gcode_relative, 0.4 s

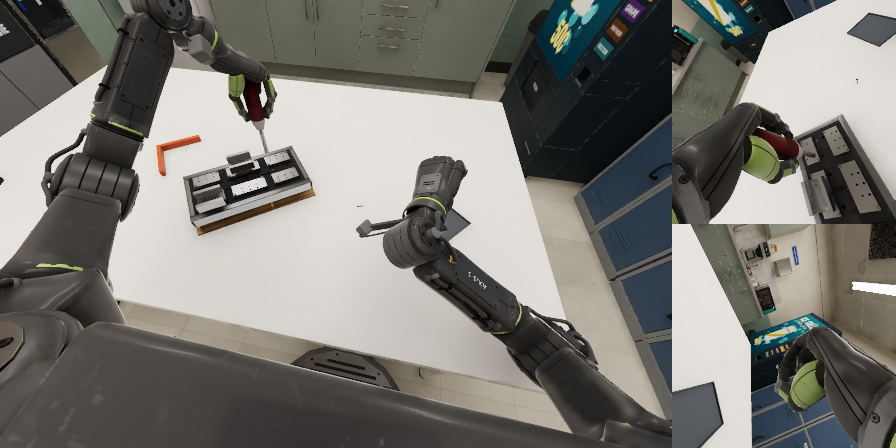R 494 -129 170, 58 -56 -60, 79 20 58, 0, tips 18 40 105, 19 53 107, 6 45 63, -10 43 56, -22 41 51. L 573 297 222, -2 5 -100, -69 72 5, 27, tips 15 -23 124, 24 -64 126, 6 -65 125, -10 -43 57, -22 -42 51. Base. Head 12 56. Camera 93 16 553, 55 11 -83, 21 -98 0

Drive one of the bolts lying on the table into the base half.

T1 G91 G1 X-2.4 Y10.7 Z15.4 A-14.1 B-4.5 C6.2 S0.1
T2 G91 G1 X-8.5 Y-22.8 Z17.3 A-1.4 B-0.3 C-0.7 S12.0
